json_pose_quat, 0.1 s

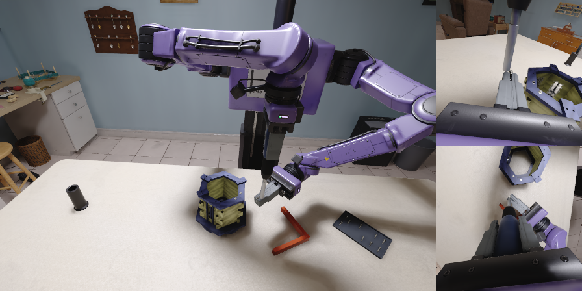R 475 -29 344, -1 0 -100, -100 -7 1, 35. L 463 -33 157, 67 -71 -19, -73 -69 0, 2. Base. Camera 889 -95 620, -82 -12 -56, -15 99 1
{"right": {"position": [0.475, -0.029, 0.344], "rotation": [0.003, 0.732, -0.681, -0.004], "gripper": 0.035}, "left": {"position": [0.463, -0.033, 0.157], "rotation": [0.251, 0.709, -0.307, 0.583], "gripper": 0.002}, "base": [0.000, 0.000, 0.000]}

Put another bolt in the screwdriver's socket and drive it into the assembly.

{"right": {"position": [0.475, -0.028, 0.344], "rotation": [0.001, 0.732, -0.681, -0.003], "gripper": 0.025}, "left": {"position": [0.469, -0.026, 0.147], "rotation": [0.245, 0.711, -0.296, 0.589], "gripper": 0.003}}
